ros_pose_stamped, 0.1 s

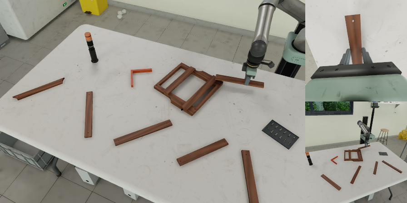R 538 -283 827, -1 0 -100, 99 14 -1, 35. Base. Camera 1635 -325 1849, -57 -29 -77, -42 91 -3
pose: {position: {x: 0.5381, y: -0.2831, z: 0.8271}, orientation: {x: -0.655, y: -0.755, z: 0.001, w: 0.004}}
gripper: {position: 0.0352}
base: {forward: 0.0000, left: 0.0000, turn_left: 0.000}

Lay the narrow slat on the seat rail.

pose: {position: {x: 0.5452, y: -0.2960, z: 0.8351}, orientation: {x: -0.597, y: -0.802, z: 0.001, w: 0.004}}
gripper: {position: 0.0217}
